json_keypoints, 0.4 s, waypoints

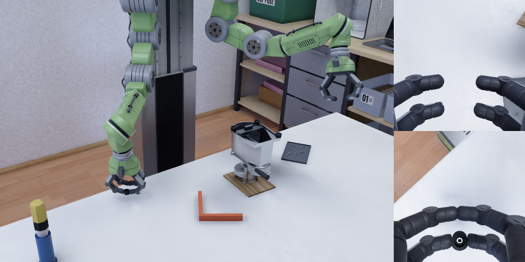R 317 -393 794, -16 14 -98, 64 77 0, 0, tips 18 -8 130, 18 4 130, -18 15 130, -18 -15 130. L 562 298 1029, 39 -21 -89, -85 -46 -26, 34, tips 18 25 131, 18 -25 130, -18 -25 130, -18 25 130. Base. Camera 1395 -890 1597, -73 52 -45, 57 82 1
{"right": {"points": [336.6, -409.6, 911.0, 311.1, -401.0, 793.7, 323.9, -385.6, 793.7], "thumb": [18.4, -7.6, 130.0], "index": [18.4, 3.7, 130.1], "middle": [-18.4, 15.3, 129.8], "ring": [-18.4, -15.5, 129.7]}, "left": {"points": [514.8, 323.3, 1136.7, 539.0, 285.2, 1022.3, 584.9, 310.3, 1036.5], "thumb": [18.4, 25.2, 130.6], "index": [18.4, -25.0, 130.4], "middle": [-18.4, -25.3, 130.4], "ring": [-18.4, 25.4, 130.3]}, "base": [0.0, 0.0, 0.000]}

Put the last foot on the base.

{"right": {"points": [413.8, -301.7, 981.7, 386.8, -289.6, 864.9, 399.7, -274.4, 865.2], "thumb": [18.4, -1.9, 126.1], "index": [18.4, -5.0, 124.9], "middle": [-18.4, 5.8, 125.1], "ring": [-18.4, -5.9, 125.5]}, "left": {"points": [514.9, 323.6, 1136.6, 539.1, 285.4, 1022.2, 585.1, 310.5, 1036.4], "index": [18.4, -25.4, 130.3], "middle": [-18.4, -26.0, 130.7], "ring": [-18.4, 26.1, 130.8]}}
